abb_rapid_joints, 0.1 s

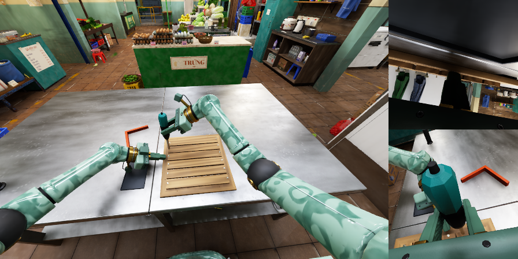R joints 55 0 -29 71 97 -92 -27, 572 79 171, 3 85 -53, 100 -3 -1, 32. L joints 47 39 -57 81 127 -55 117, 525 107 30, 15 -86 -50, 99 17 0, 0. Torso joints 283. Base. Head -6 45. Camera 168 -8 561, 70 -7 -71, -10 -100 0
T_ROB_R: MoveAbsJ [55.0,-0.1,-29.2,71.3,97.1,-91.9,-26.8], vmax, fine, tool0;
T_ROB_R: g_MoveTo 32.2;
T_ROB_L: MoveAbsJ [47.0,39.2,-57.4,80.6,127.1,-54.7,117.3], vmax, fine, tool0;
T_ROB_L: g_MoveTo 0.0;
Set_torso [283.3];
Set_base [0.0,0.0,0.0];
Set_head [-5.7,45.0];

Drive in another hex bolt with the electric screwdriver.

T_ROB_R: MoveAbsJ [54.9,-0.2,-29.3,70.8,96.7,-91.7,-27.2], vmax, fine, tool0;
T_ROB_R: g_MoveTo 23.9;
T_ROB_L: MoveAbsJ [47.1,39.1,-57.6,80.4,126.8,-54.8,117.4], vmax, fine, tool0;
Set_base [0.0,-0.1,0.0];
